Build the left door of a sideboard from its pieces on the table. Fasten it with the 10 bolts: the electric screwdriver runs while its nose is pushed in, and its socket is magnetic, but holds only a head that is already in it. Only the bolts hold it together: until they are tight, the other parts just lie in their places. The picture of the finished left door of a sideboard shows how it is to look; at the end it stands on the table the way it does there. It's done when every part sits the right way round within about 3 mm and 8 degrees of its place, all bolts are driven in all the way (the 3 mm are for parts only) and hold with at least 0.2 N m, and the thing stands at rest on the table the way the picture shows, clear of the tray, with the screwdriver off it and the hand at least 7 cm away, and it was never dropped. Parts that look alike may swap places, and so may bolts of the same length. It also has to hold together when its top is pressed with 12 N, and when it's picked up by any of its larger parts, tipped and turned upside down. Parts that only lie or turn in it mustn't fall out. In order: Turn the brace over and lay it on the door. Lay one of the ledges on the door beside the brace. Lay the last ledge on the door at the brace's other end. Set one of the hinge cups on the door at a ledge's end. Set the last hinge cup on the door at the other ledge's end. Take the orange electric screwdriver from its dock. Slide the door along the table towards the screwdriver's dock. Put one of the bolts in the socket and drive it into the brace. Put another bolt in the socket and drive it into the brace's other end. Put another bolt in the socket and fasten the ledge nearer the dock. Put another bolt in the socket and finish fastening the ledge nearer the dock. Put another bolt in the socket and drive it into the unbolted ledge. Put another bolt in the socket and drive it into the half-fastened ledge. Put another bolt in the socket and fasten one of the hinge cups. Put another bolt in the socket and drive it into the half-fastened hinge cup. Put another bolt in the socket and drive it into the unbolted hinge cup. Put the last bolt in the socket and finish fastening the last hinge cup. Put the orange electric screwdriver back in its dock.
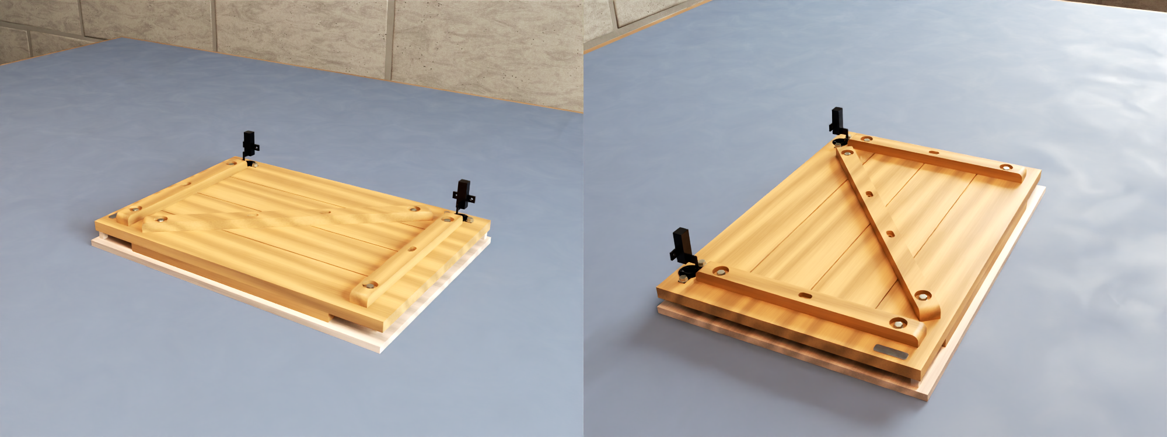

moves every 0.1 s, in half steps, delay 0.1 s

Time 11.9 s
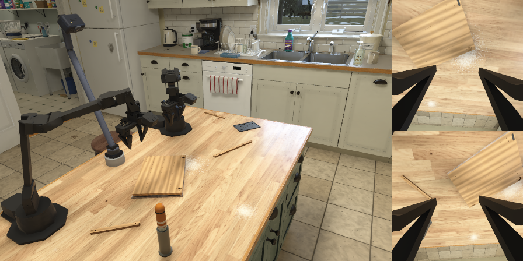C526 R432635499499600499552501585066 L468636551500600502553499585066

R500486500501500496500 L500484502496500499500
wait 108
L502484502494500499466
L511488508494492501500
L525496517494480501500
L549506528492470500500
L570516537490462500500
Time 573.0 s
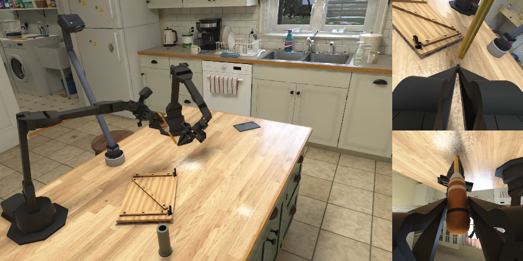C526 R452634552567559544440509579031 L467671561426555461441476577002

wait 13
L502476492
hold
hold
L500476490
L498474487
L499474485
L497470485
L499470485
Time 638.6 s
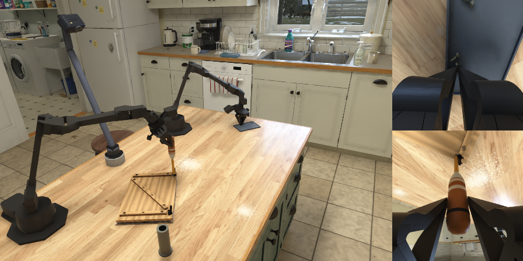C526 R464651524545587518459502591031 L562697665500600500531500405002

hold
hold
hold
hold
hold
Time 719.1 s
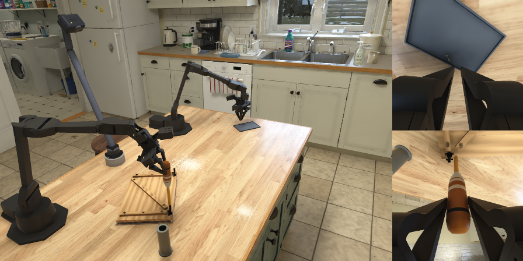C526 R464648468548588498500502600031 L563689668494599508429502430011

L509510514505492495500
L504504509
hold
hold
hold
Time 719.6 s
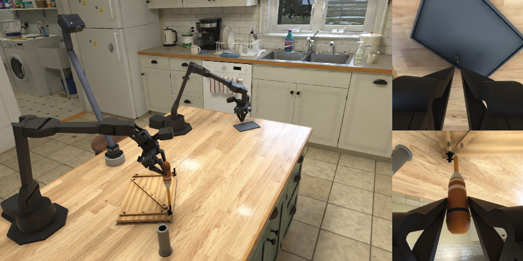C526 R464648468548588498500502600031 L564692669495599511432505427011

hold
hold
hold
hold
hold
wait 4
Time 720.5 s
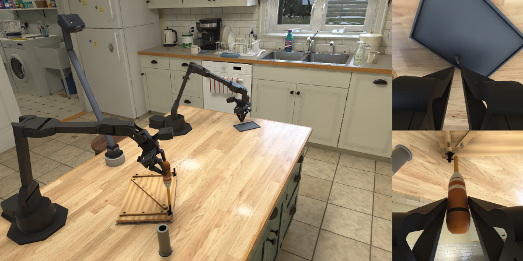C526 R464648468548588498500502600031 L564692669495599511432505427011

hold
hold
hold
hold
hold
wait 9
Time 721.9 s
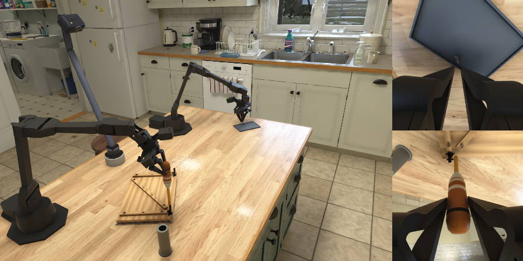C526 R464648468548587498500502600031 L564692669495599511432505427011

hold
hold
hold
hold
hold
hold
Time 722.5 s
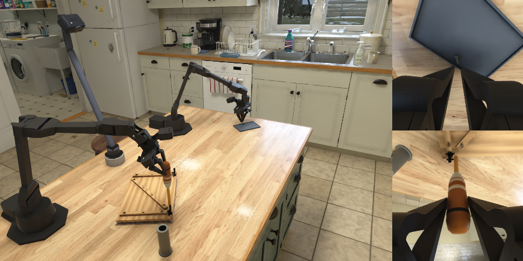C526 R464648468548587498500502600031 L564692670495599511432505427011

hold
hold
hold
hold
hold
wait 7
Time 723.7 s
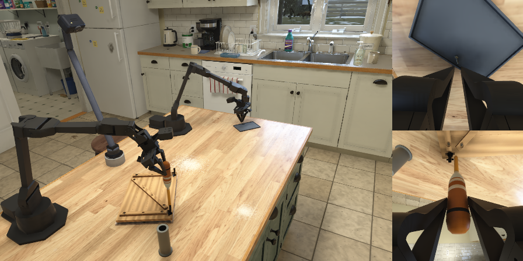C526 R464648468548587498500502600031 L564692670495599511432505427011

hold
hold
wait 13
R498460498 L508494502501498496500
R497464495 L515498497
R496466491 L520502494499496494500
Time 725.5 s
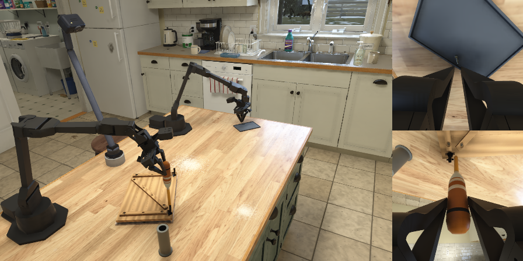C526 R464648468548587498500502600031 L564692670495599511433505426011

R496466489 L522502492499496494500
R498466489 L522502492499496494500
R497464493 L513506495501498496500
R499464496 L509506496
R498464498 L507504497
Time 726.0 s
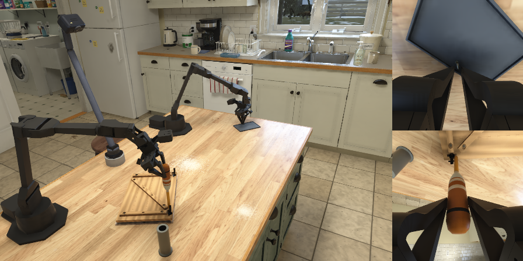C526 R463650466548588498500502600031 L565695669495599511435505424011

R498462498 L505502497500500498500
R496462497 L502504498
R496462497 L502502498500500500497
R498462498
R498464498
